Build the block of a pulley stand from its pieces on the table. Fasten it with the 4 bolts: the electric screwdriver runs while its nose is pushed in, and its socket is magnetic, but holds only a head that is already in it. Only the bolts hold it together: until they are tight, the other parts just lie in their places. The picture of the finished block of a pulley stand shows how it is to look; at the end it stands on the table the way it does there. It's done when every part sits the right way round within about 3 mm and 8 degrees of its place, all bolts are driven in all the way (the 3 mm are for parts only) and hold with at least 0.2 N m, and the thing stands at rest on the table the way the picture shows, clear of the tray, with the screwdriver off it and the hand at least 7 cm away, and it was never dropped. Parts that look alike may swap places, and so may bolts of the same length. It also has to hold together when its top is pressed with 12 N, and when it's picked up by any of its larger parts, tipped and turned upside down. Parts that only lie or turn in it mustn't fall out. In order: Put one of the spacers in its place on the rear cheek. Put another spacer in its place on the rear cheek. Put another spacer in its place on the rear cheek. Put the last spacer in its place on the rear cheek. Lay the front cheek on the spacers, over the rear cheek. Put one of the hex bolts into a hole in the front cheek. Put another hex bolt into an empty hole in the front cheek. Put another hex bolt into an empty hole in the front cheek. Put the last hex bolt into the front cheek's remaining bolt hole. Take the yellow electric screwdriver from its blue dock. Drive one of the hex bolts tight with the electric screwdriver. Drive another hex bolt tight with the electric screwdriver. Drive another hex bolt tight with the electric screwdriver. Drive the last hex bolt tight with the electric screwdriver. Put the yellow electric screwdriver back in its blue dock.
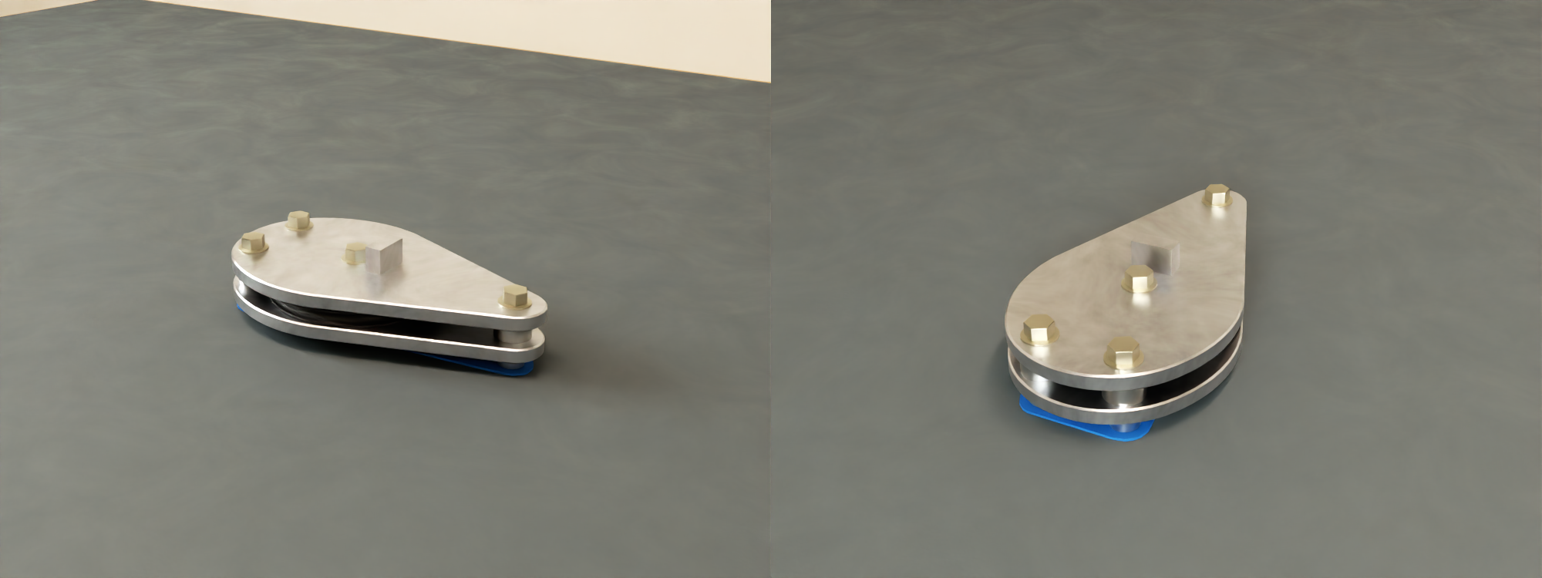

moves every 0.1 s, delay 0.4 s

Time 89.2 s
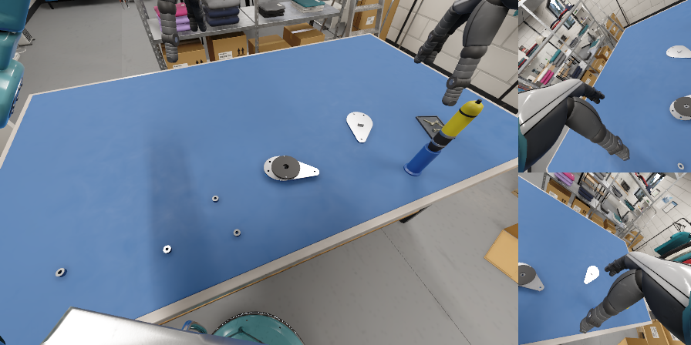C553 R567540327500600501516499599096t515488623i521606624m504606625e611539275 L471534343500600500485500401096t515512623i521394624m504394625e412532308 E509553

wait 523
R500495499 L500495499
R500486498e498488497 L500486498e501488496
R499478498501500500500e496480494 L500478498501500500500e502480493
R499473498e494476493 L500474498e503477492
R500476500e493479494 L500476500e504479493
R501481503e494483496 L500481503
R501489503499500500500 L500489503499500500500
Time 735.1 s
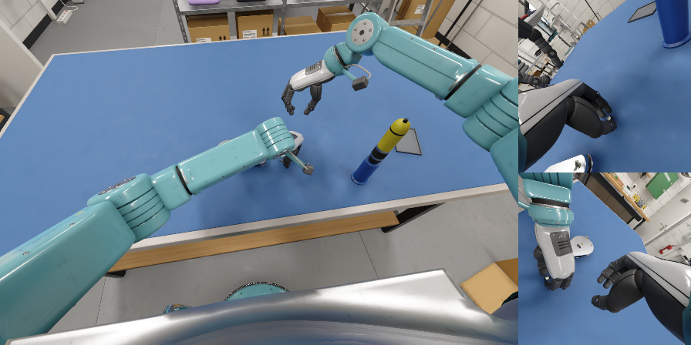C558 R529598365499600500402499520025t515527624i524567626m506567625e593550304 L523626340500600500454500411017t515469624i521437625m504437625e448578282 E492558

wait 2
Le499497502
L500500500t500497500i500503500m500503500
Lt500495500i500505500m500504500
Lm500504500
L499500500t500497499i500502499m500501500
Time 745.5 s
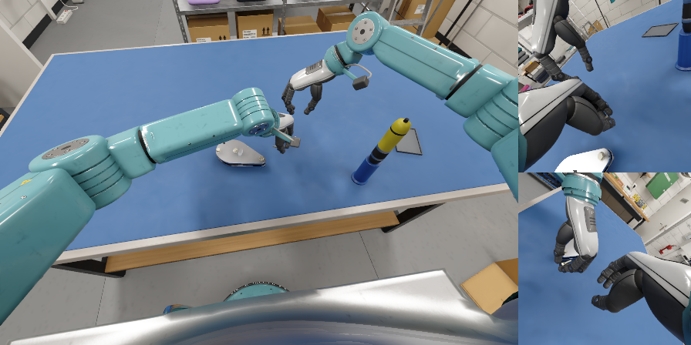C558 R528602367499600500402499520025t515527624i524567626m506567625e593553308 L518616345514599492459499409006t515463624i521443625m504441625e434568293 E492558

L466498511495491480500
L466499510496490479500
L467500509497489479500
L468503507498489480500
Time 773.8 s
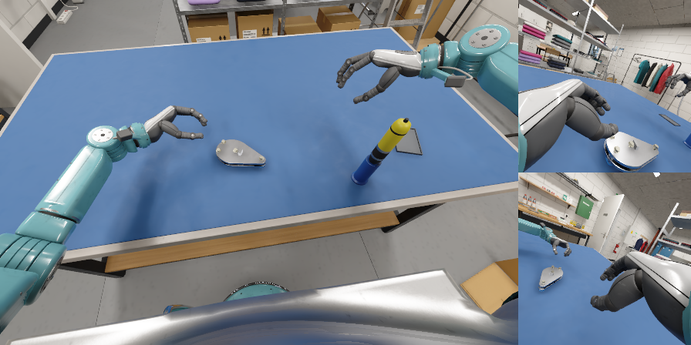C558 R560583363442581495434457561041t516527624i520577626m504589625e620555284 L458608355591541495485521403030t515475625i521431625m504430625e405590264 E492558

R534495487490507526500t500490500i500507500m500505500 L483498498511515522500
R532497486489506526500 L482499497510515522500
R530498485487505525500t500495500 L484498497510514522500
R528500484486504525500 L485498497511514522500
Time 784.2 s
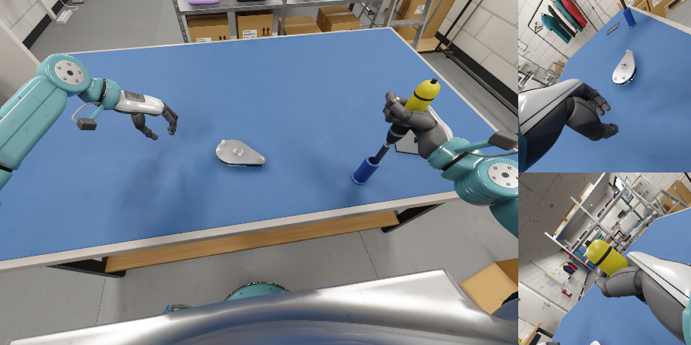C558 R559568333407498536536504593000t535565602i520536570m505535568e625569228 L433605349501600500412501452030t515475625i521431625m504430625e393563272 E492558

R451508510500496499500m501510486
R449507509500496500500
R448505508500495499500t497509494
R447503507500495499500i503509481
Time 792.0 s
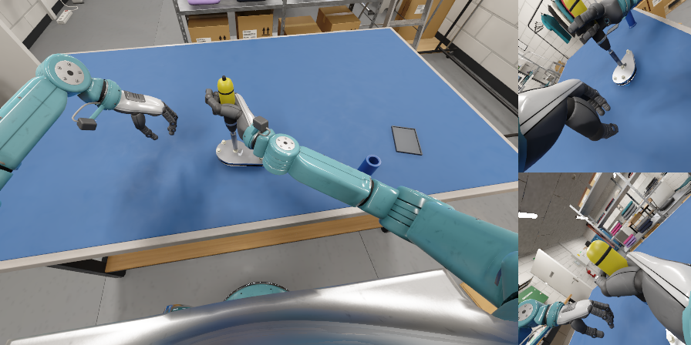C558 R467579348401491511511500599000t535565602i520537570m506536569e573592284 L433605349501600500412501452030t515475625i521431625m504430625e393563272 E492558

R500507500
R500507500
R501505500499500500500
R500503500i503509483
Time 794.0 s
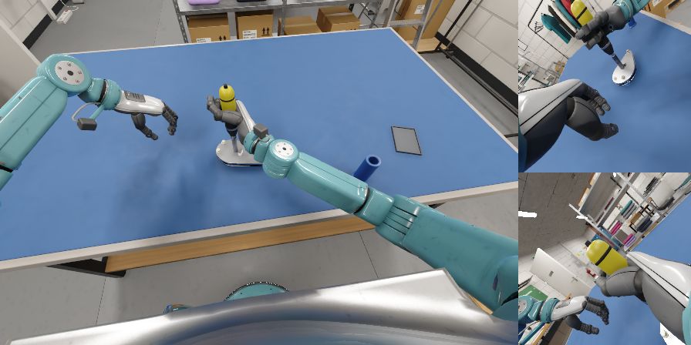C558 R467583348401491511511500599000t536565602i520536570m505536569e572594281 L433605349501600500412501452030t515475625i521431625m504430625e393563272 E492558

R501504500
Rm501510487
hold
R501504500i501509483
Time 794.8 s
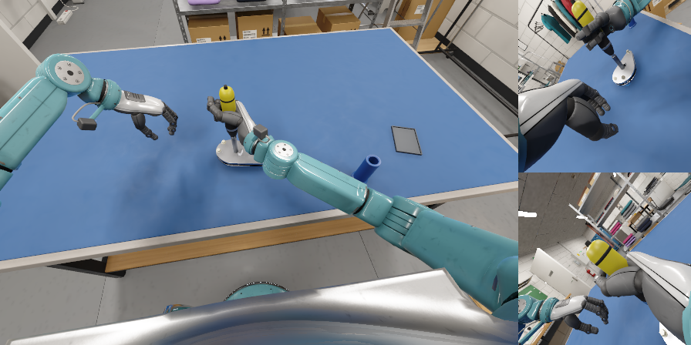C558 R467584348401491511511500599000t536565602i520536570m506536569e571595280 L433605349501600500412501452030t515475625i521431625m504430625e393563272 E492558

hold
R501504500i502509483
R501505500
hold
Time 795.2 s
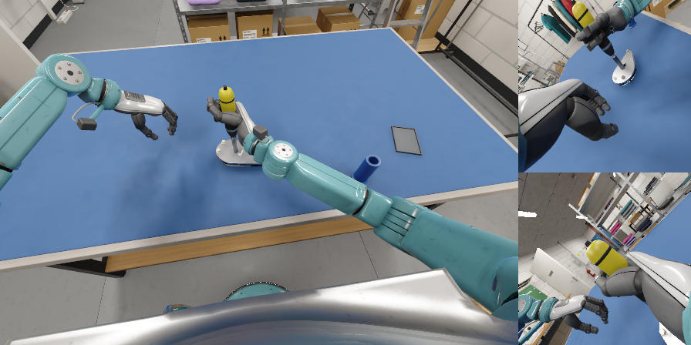C558 R466584348401491511511500599000t535565602i519537570m506536569e571595280 L433605349501600500412501452030t515475625i521431625m504430625e393563272 E492558

hold
Rm500510487
hold
R501505500
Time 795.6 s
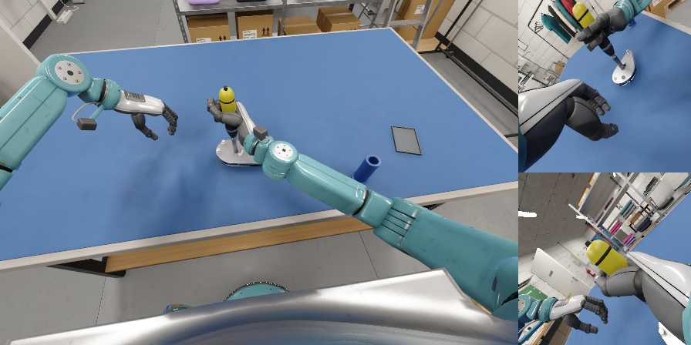C558 R467585348401491511511500599000t535565602i520537570m506536569e571595280 L433605349501600500412501452030t515475625i521431625m504430625e393563272 E492558

hold
hold
R501505500
hold
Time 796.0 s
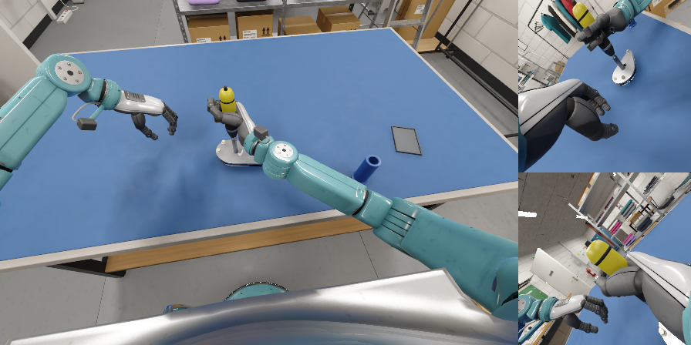C558 R467585348401491510510500599000t536565602i520536570m505536569e571595280 L433605349501600500412501452030t515475625i521431625m504430625e393563272 E492558

hold
Ri503509484
hold
hold
Rt497508495
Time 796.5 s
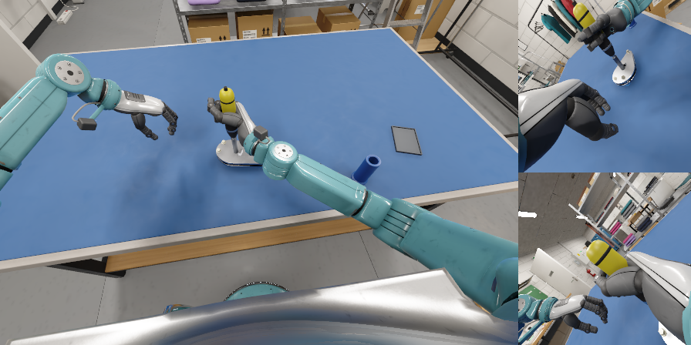C558 R467585348401491511511500599000t536565602i520536570m505536569e571596279 L433605349501600500412501452030t515475625i521431625m504430625e393563272 E492558

hold
hold
hold
hold
Ri502509483
hold
Rt498507495m501510488
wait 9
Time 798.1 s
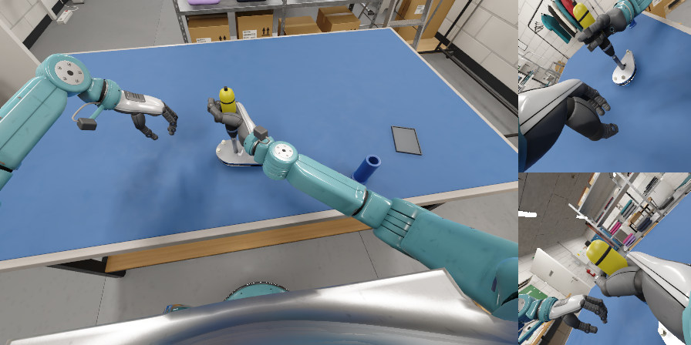C558 R467585348401491511511500599000t535565602i520536570m506536569e571595279 L433605349501600500412501452030t515475625i521431625m504430625e393563272 E492558

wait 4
Rt499507496m500510487
hold
hold
hold
Ri501509484
hold
Rt498507495
hold
hold
R501497500
R501484500
R497478501i502509484
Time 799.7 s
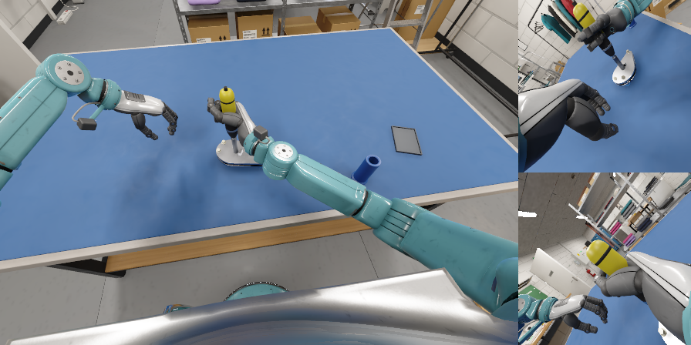C558 R467585348401491511511500599000t536565602i519536570m505536569e571595279 L433605349501600500412501452030t515475625i521431625m504430625e393563272 E492558

R488478501
R479490501500500500500
R473500502
R475505501500500500500t498506496
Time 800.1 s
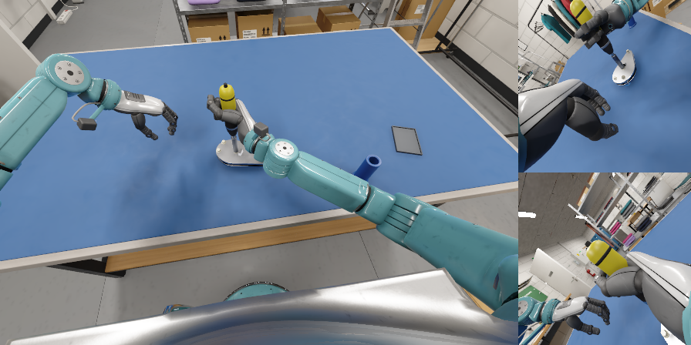C558 R467581348401490511511501599000t535566602i519536570m505536568e572594281 L433605349501600500412501452030t515475625i521431625m504430625e393563272 E492558

R482504500i503509484
R491503499m501510488
L500500500
hold
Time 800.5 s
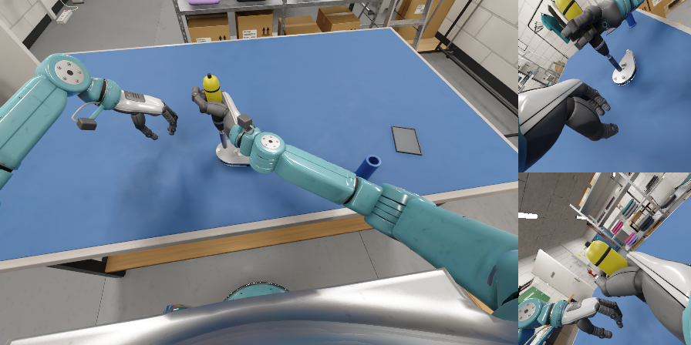C558 R458578348401489511511501599000t535566602i519536570m505536568e566592285 L433605349501600500412501452030t515475625i521431625m504430625e393563272 E492558

R499500500
hold
hold
hold
hold
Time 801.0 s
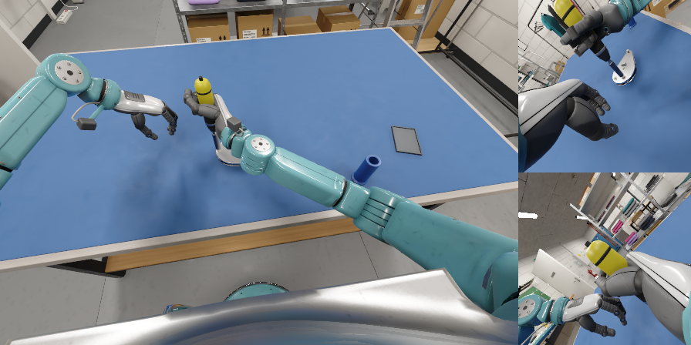C558 R454579348401489511511501599000t535565602i520536570m505536569e561593284 L433605349501600500412501452030t515475625i521431625m504430625e393563272 E492558

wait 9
Rt498507496
hold
R500501499
R500504499501500499500
R500506499
R499507499
R500507500
R500508500
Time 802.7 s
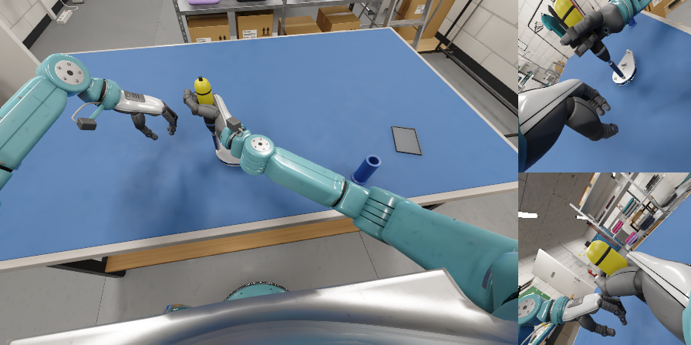C558 R454579348401489511511501599000t535565602i520536570m505536569e561593284 L433605349501600500412501452030t515475625i521431625m504430625e393563272 E492558

hold
hold
R500503500
R500504500
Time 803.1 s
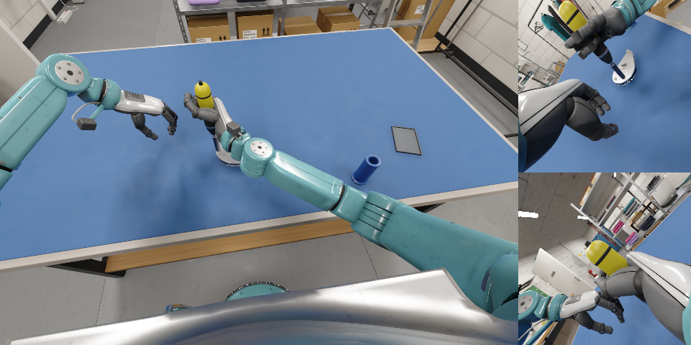C558 R454581348401489511511500599000t535565602i520536570m506536569e560594282 L433605349501600500412501452030t515475625i521431625m504430625e393563272 E492558

R500505500
hold
R501504500
R501504500
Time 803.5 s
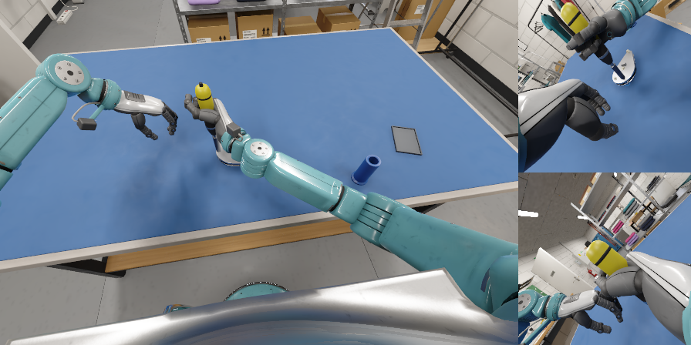C558 R454582348401490511511499599000t536565602i520536570m506536569e559595282 L433605349501600500412501452030t515475625i521431625m504430625e393563272 E492558

R501505500
Ri502510484
hold
Rm500510488
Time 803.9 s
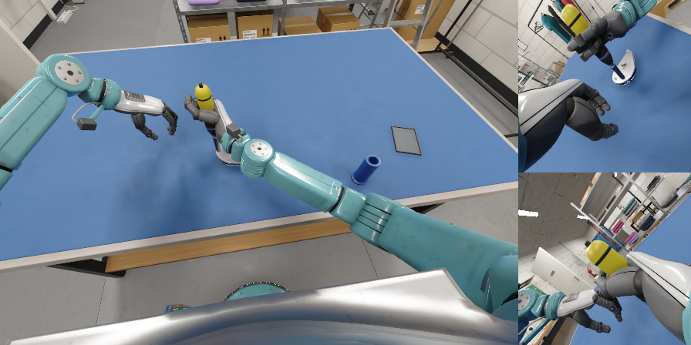C558 R454583348401490511511499599000t536565602i520536570m506536569e559595282 L433605349501600500412501452030t515475625i521431625m504430625e393563272 E492558

R501504500
hold
R501505500
hold
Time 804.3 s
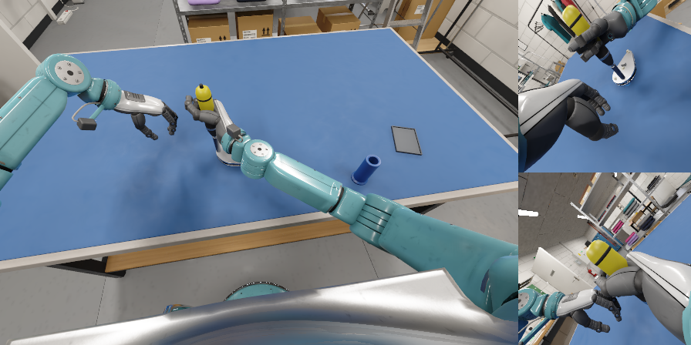C558 R454583348401490511511499599000t536565602i520536570m506536569e559595282 L433605349501600500412501452030t515475625i521431625m504430625e393563272 E492558

hold
Rt499507496
hold
R501504500
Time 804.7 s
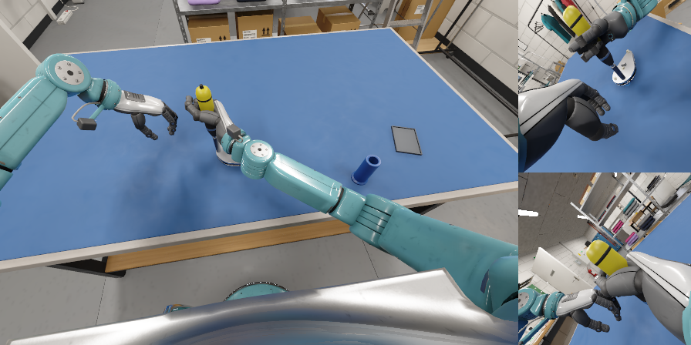C558 R454584348401490511511499599000t536565602i520536570m505536569e559595281 L433605349501600500412501452030t515475625i521431625m504430625e393563272 E492558

hold
R501505500
hold
hold
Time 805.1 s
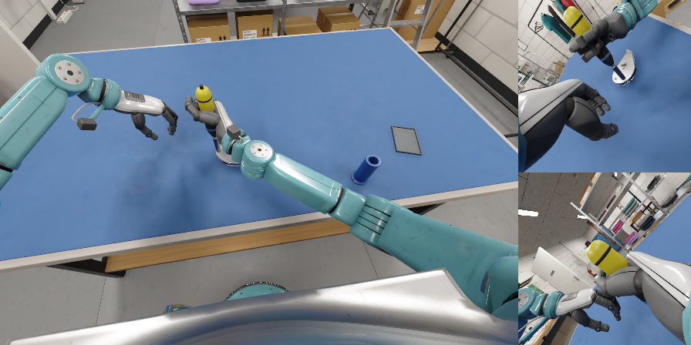C558 R454584348401490511511499599000t536565602i520536570m505536569e559595281 L433605349501600500412501452030t515475625i521431625m504430625e393563272 E492558

hold
R501504501t498508495
hold
R501504500
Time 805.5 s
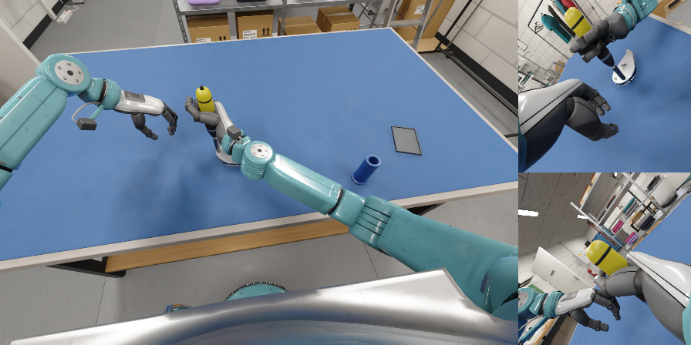C558 R454584348401490511511499599000t536565602i520536570m505536569e559595281 L433605349501600500412501452030t515475625i521431625m504430625e393563272 E492558

R501504500
R501504500
R501505500
hold
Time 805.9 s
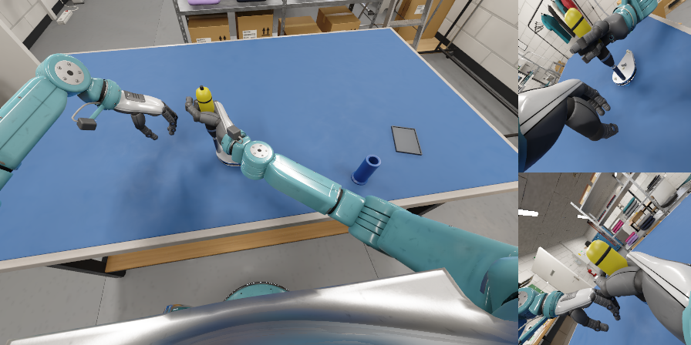C558 R454584348401490511511499599000t536565602i520536570m505536569e559595281 L433605349501600500412501452030t515475625i521431625m504430625e393563272 E492558

hold
Rt497507495
hold
hold
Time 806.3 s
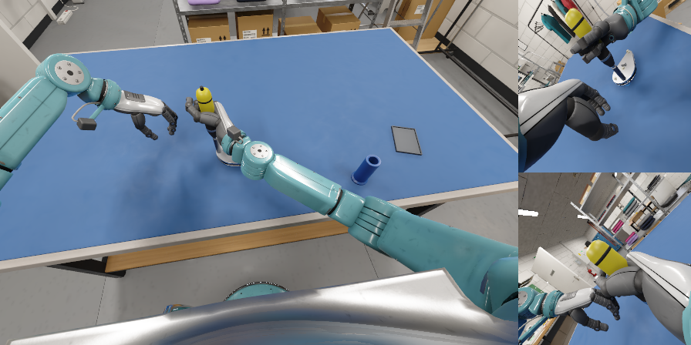C558 R454585348401490510511499599000t536565602i520536570m505536569e559596281 L433605349501600500412501452030t515475625i521431625m504430625e393563272 E492558

hold
R501505500
hold
hold
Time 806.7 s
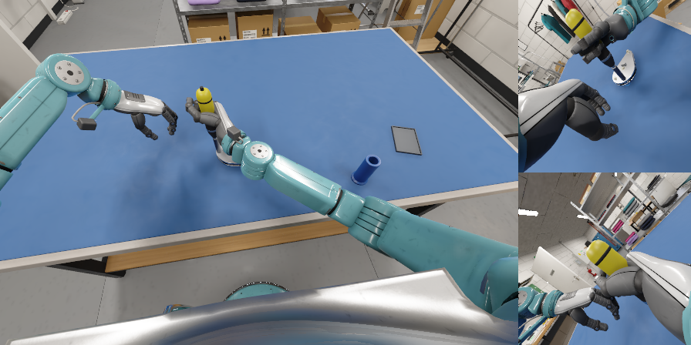C558 R454585348401491511511499599000t536566602i520536570m505536569e559596281 L433605349501600500412501452030t515475625i521431625m504430625e393563272 E492558

hold
hold
hold
hold
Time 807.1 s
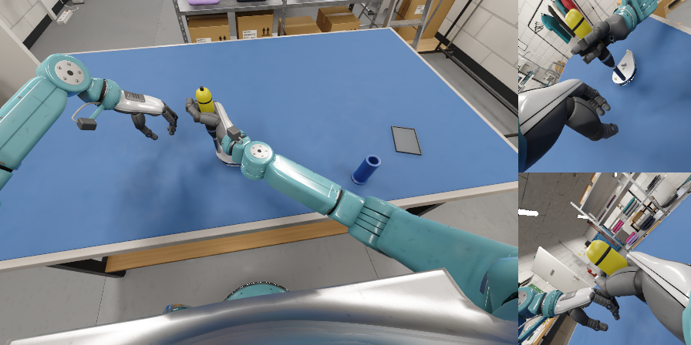C558 R454585348401491511511499599000t535566602i520536570m505536569e558596281 L433605349501600500412501452030t515475625i521431625m504430625e393563272 E492558

Rt498506496
hold
hold
hold
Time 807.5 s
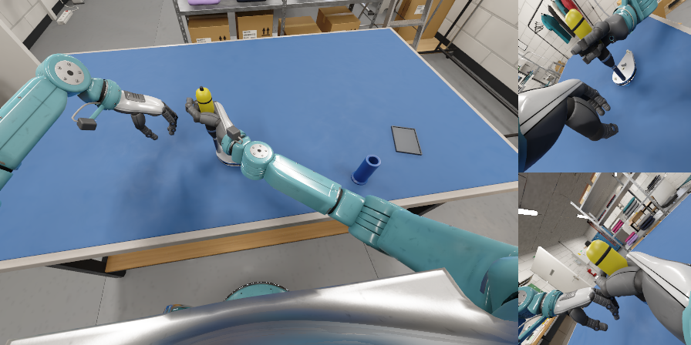C558 R454585348401491511511499599000t535566602i520536570m505536569e559595281 L433605349501600500412501452030t515475625i521431625m504430625e393563272 E492558

hold
hold
hold
Rm501510488
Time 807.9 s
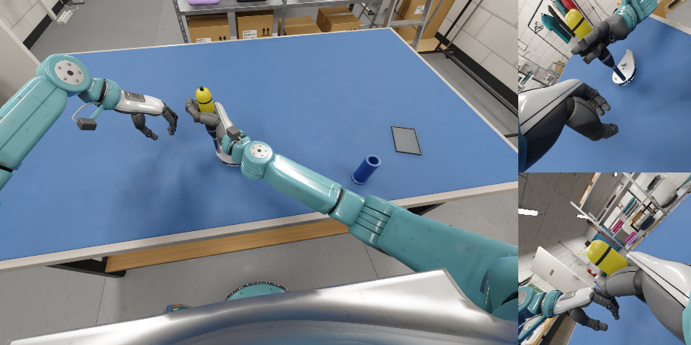C558 R454585348401491511511499599000t535566602i520536570m505536569e559595281 L433605349501600500412501452030t515475625i521431625m504430625e393563272 E492558

hold
hold
hold
hold
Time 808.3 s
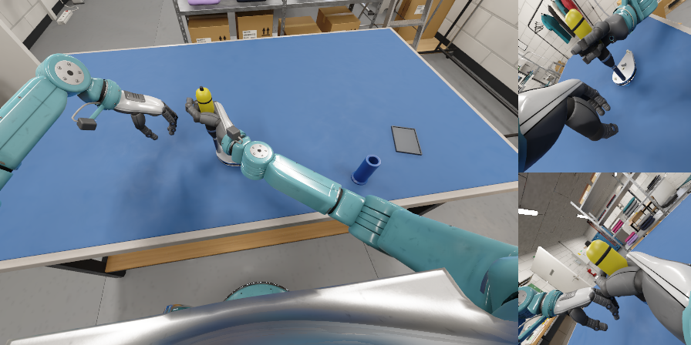C558 R454585348401491511511499599000t535566602i520536570m505536569e559595281 L433605349501600500412501452030t515475625i521431625m504430625e393563272 E492558

Rt499506497
hold
hold
Ri501510484
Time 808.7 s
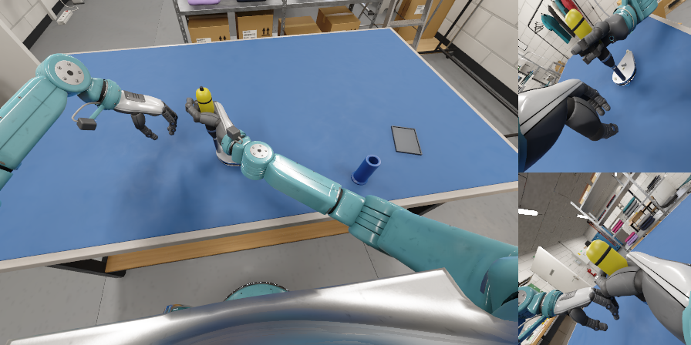C558 R454585348401491511511499599000t535566602i520536570m506536569e559595281 L433605349501600500412501452030t515475625i521431625m504430625e393563272 E492558

R501504500m500510488
hold
hold
hold
hold
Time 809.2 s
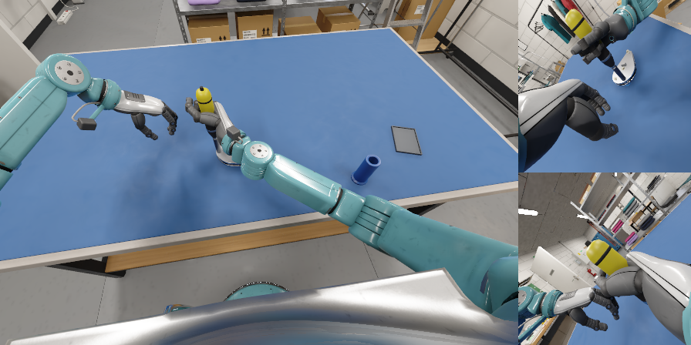C558 R454585348401491511511499599000t536565602i520536570m506536569e559595281 L433605349501600500412501452030t515475625i521431625m504430625e393563272 E492558

Ri502510484
hold
Rt498506495
Rm500510487
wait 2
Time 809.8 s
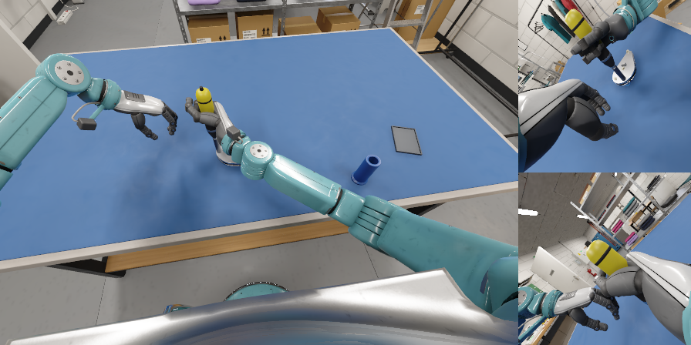C558 R454585348401491511511499599000t536565602i519536570m506536569e559595281 L433605349501600500412501452030t515475625i521431625m504430625e393563272 E492558

Rt498506497
hold
R501495500
R502479500
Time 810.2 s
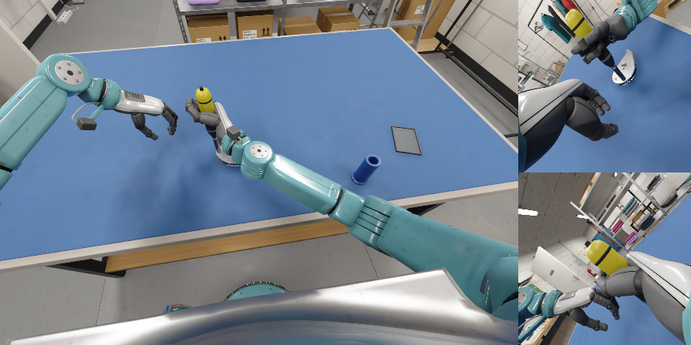C558 R454585348401491511511499599000t536566601i520536570m505536569e559595281 L433605349501600500412501452030t515475625i521431625m504430625e393563272 E492558

R504475506i503510484
R508483516500500502500
R510498522
R508503519
